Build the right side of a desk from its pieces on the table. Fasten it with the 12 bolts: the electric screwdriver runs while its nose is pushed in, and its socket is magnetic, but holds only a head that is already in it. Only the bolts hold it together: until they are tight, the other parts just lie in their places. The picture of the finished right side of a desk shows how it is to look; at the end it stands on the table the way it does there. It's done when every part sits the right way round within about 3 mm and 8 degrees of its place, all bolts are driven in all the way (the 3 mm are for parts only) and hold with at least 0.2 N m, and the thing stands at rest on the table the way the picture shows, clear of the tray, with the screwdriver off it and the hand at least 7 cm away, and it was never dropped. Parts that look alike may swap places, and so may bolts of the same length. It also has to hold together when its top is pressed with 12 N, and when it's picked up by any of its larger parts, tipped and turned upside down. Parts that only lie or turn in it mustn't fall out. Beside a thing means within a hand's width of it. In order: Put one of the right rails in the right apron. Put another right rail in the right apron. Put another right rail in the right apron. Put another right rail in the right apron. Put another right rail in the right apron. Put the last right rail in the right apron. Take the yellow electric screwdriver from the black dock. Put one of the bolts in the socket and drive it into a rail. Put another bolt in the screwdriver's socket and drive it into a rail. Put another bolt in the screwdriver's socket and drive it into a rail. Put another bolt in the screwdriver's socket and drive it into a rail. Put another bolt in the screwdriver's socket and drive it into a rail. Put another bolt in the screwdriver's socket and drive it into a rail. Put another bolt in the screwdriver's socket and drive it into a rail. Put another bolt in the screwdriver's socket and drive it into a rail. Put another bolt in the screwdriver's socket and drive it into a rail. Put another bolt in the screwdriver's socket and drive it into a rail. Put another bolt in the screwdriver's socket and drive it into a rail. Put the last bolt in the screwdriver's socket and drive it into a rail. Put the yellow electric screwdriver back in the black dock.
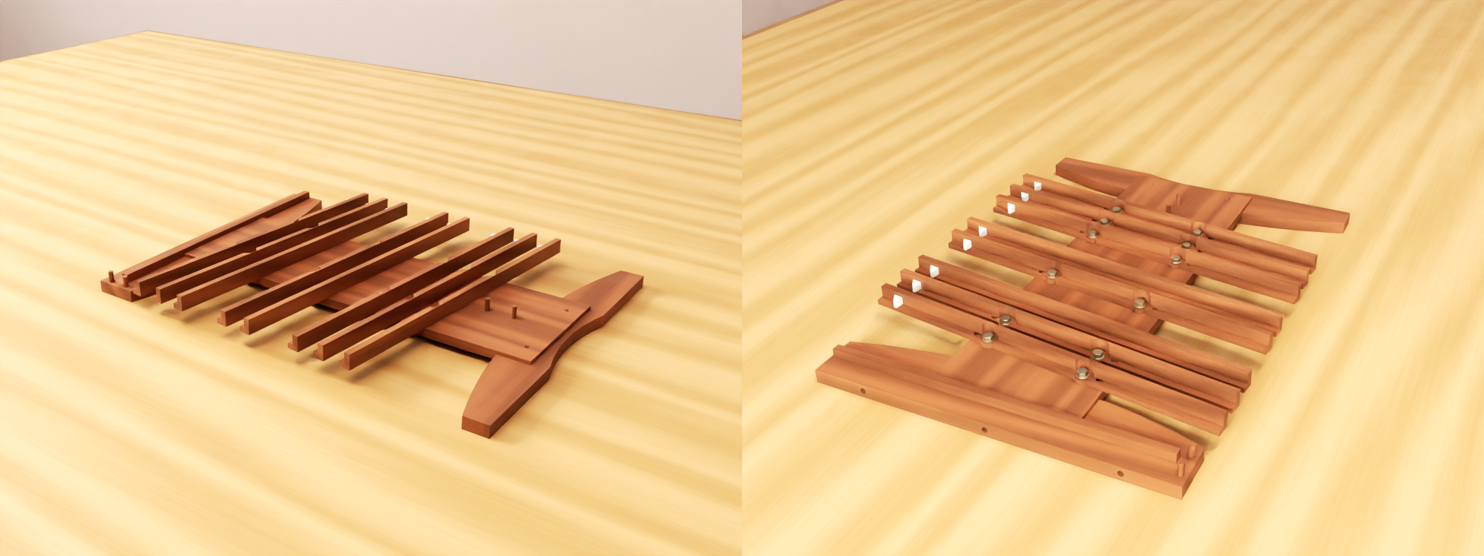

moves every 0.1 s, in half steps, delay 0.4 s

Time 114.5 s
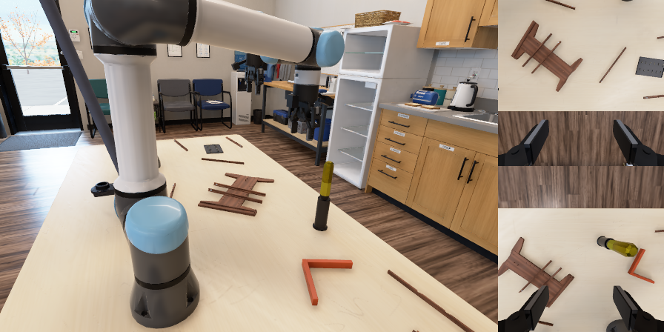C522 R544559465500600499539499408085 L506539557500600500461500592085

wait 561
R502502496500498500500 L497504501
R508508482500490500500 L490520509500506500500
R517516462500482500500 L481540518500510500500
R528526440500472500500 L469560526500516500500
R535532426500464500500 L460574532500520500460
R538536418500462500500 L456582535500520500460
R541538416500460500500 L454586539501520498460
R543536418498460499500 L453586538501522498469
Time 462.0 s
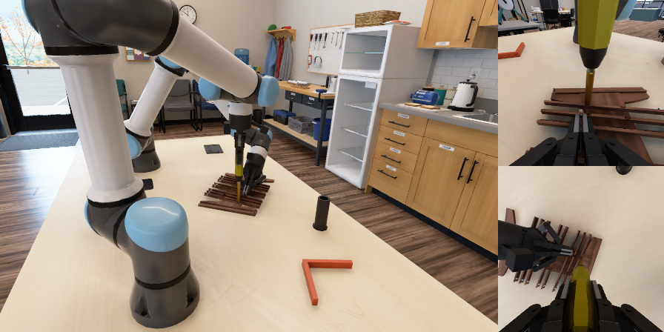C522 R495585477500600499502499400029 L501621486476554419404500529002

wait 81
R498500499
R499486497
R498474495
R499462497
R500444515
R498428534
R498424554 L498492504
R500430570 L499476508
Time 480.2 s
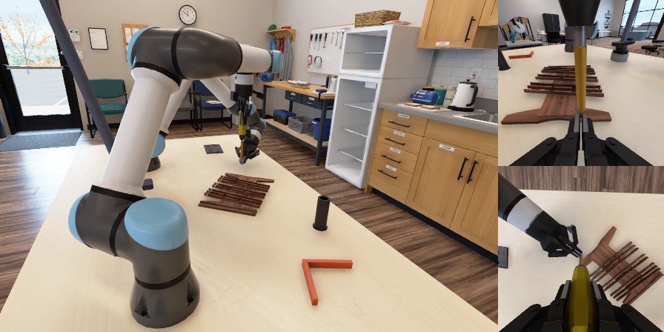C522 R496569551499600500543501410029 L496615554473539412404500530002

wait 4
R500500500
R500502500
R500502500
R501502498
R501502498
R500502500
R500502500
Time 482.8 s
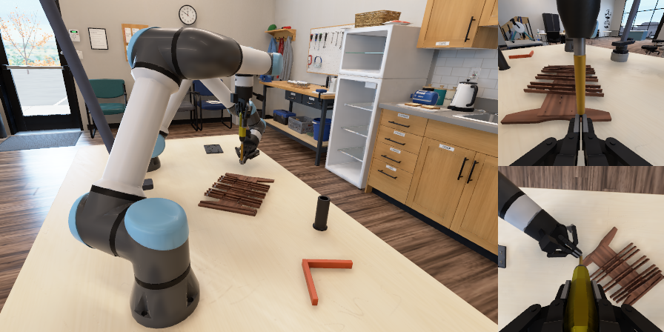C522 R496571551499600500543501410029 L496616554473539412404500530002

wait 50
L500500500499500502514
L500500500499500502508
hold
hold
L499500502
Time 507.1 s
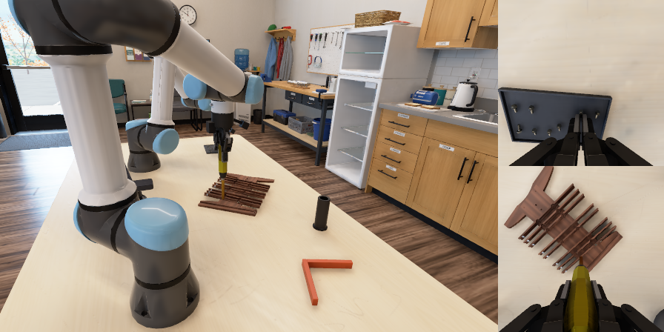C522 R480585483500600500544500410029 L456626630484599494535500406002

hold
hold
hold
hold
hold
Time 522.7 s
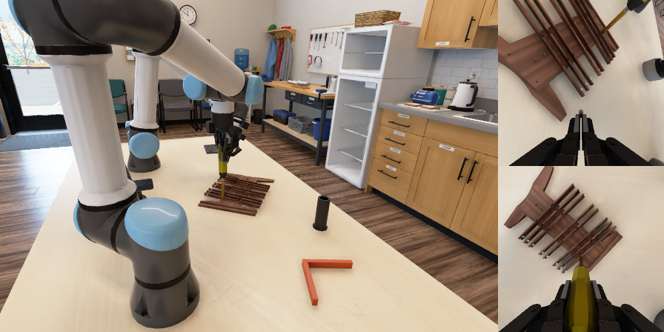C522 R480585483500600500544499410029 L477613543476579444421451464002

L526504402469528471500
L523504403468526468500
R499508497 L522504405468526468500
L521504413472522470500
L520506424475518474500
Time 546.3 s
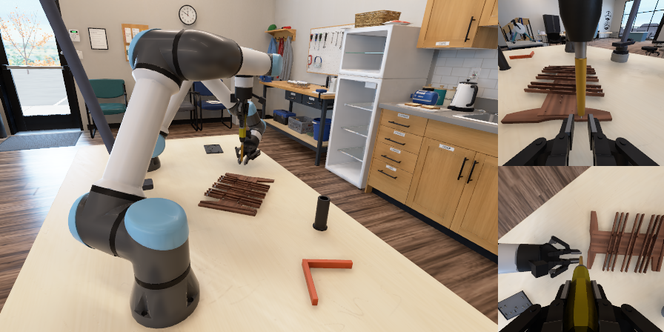C522 R496571551500600499479499402029 L496616554473538412404500529020

R500496496 L502496505
R498492486 L505488519
R493488471 L505480537501498503500
R488492447 L502480551509496508500
R485498426 L491484561519492517500
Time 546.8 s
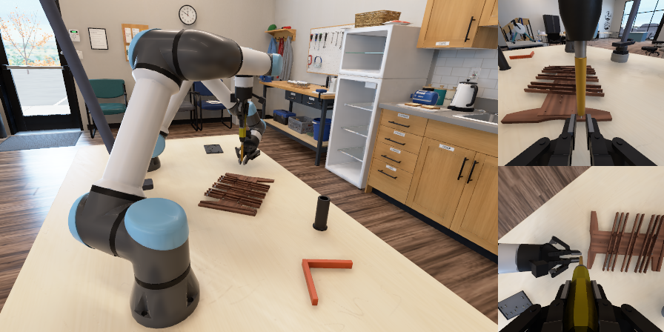C522 R496571551500600499479499402029 L496616554473538411404500529014

R482500411 L473490576533486530500
R480500406 L460496585543480541500
R481498404 L454500585549474543500
R481498404 L450502583550470541494
R480500402 L451502588553466539500
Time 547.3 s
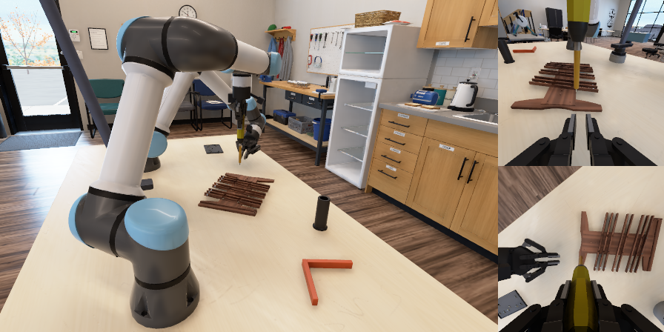C522 R493570540500600500479500402029 L496612565473542413404492525014

R480500402 L452504588554464537500
R480500406 L453502587551462533500
R479500408 L452500590552460531500
R483500420 L451500592551458529500
R485502434 L451500592550454524500
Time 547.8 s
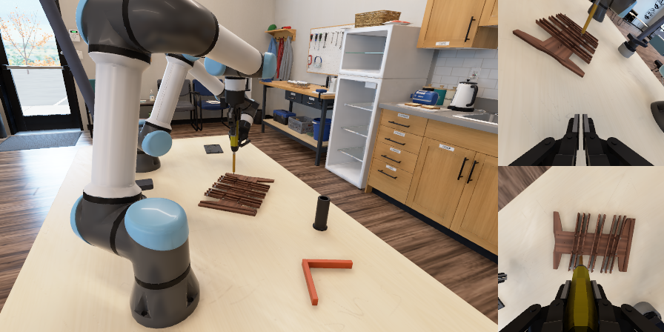C522 R488571514500600500479500402029 L484612588474566430413453488006

R490512454 L452500590550452520500
R493520471 L454500589549450517500
R495522487 L454502589549448513500
R497516497 L452502588550448511500
L454500585547448508500
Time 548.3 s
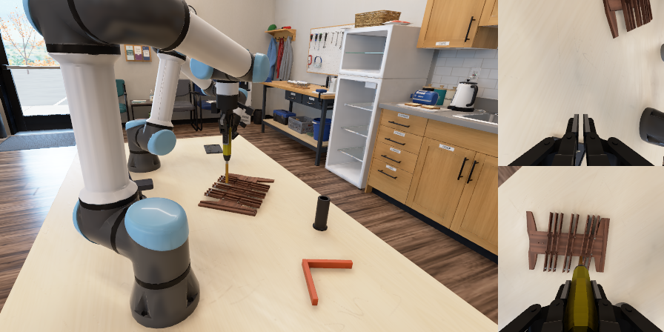C522 R483572492500600500479500402029 L472612611475584452440448440006

L457504577542450503500
L464514563535460500500
L473526543524474500500
L482538521513488499500
L489542506506496501500
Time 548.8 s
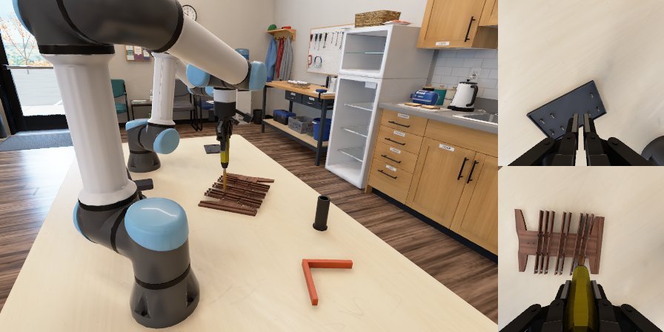C522 R482577487500600499479499402029 L458612637481597484490481402006

L494534499
L496520498
L499508497
hold
hold
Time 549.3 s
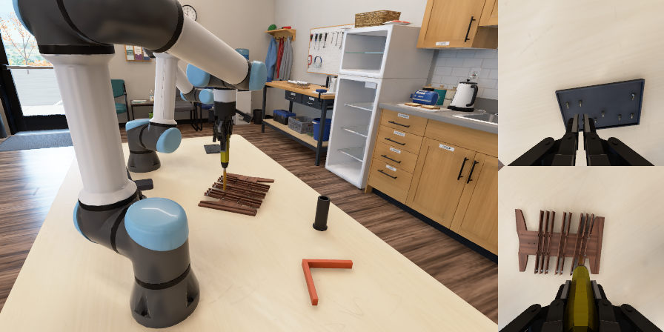C522 R482577487500600499479499402029 L452619647483598497512499401006

hold
hold
hold
hold
hold
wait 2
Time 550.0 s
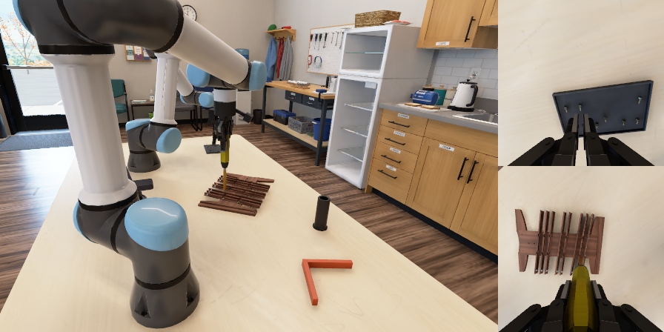C522 R482577487500600499479499402029 L451622647483598498512500401006

hold
hold
hold
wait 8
R500500500
R500504500
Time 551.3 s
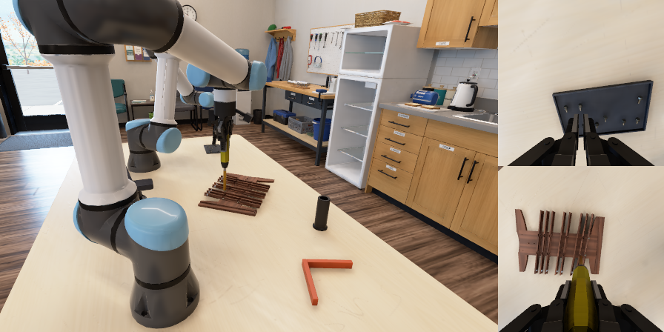C522 R482577487500600499479499402029 L451622647483598498512500401006

R502506501
R501506503
R499506502
R500508500
R500510500
R500510500
R501508503
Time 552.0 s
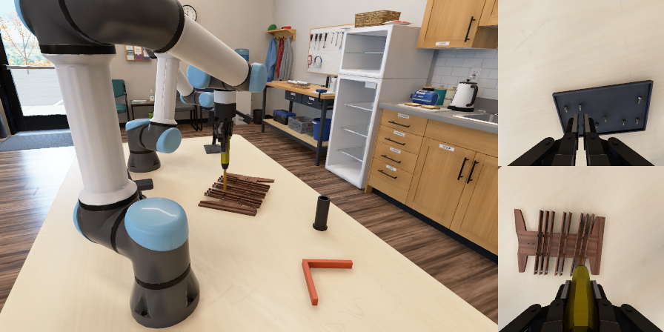C522 R482578487500600499479499402029 L451622647483598498512500401006

R501508503
R500510500
R500510500
R502510501
R502510501
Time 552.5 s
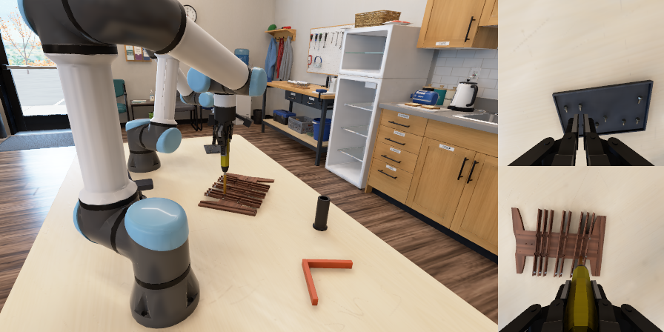C522 R482581487500600499479499402029 L451622647483598498512500401006

R500510500
R500508500
hold
R500508500
hold
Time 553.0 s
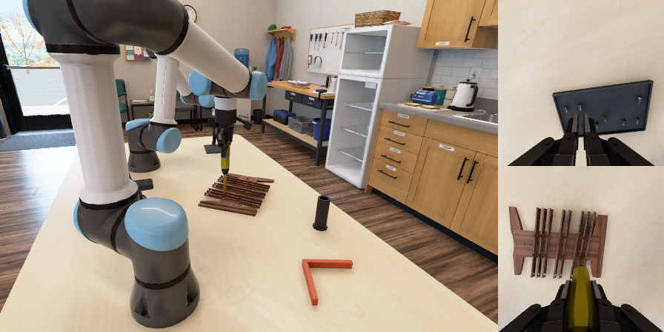C522 R482583487499600499479499402029 L451622647483598498512500401006

R500508500
R500508500
R500510500
hold
hold
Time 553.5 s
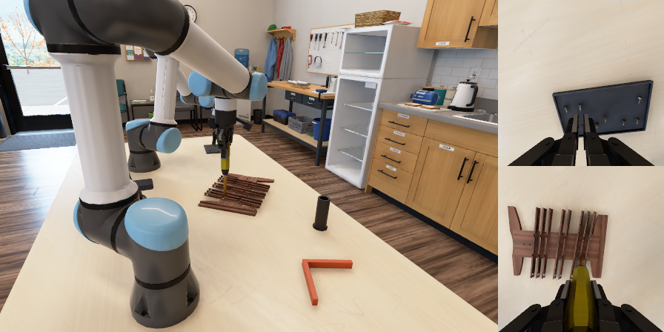C522 R482584488499600499479499402029 L451622647483598498512500401006

hold
hold
hold
hold
R500508500
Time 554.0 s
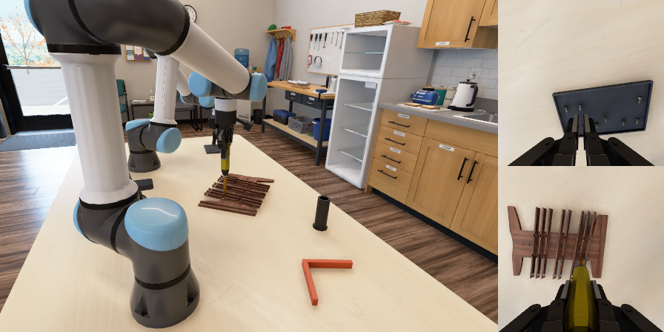C522 R482584488499600499479498402029 L451622647483598498512500401006

hold
R500510500
hold
hold
hold
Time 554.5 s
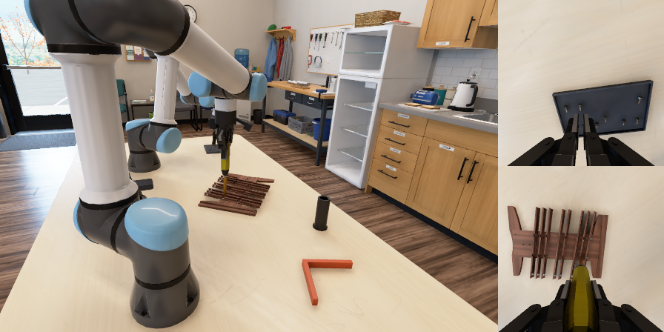C522 R482584488499600499479498402029 L451622647483598498512500401006

hold
hold
hold
hold
hold
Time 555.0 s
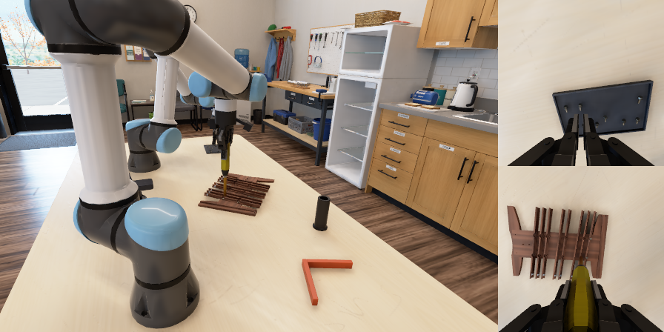C522 R482585488499600499479498402029 L451622647483598498512500401006

R502510501
hold
R500508500
hold
hold
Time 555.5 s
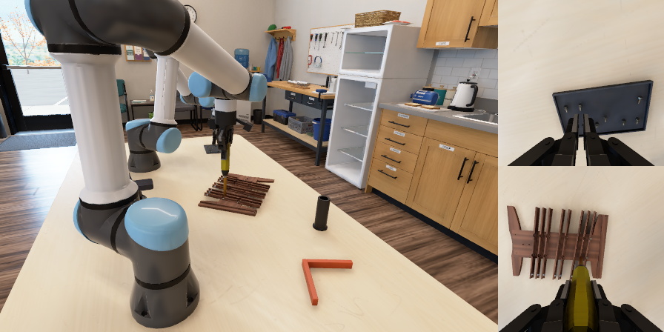C522 R482585488499600499479498402029 L451622647483598498512500401006

R500510500
L500502500
L500506500
L497514501500502500500
L497516501
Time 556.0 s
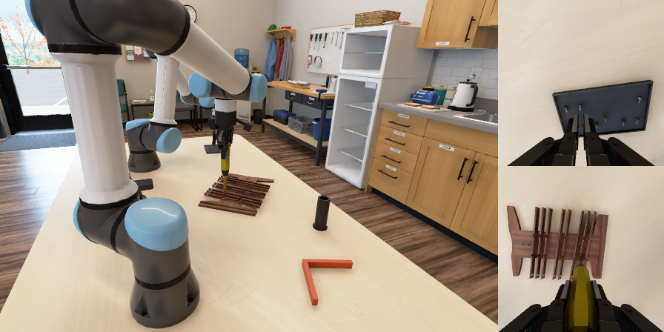C522 R482585488499600498479498402029 L451622647483598498512500401006

L497512501
L500508500
L500506500
L500504500
L498504499
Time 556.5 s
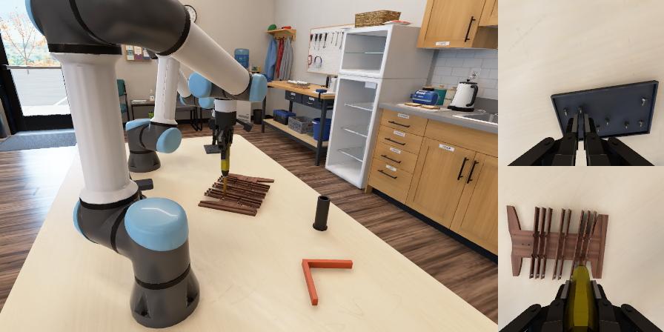C522 R482585488499600498479498402029 L451624647483598498511500401006

R502510501
hold
hold
hold
hold
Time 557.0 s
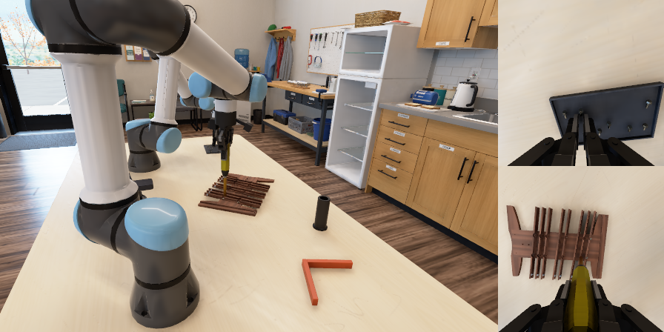C522 R482585488499600498479498402029 L451626647483598498511500401006

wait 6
R500510500
L500500500500500500494
hold
hold
hold
hold
hold
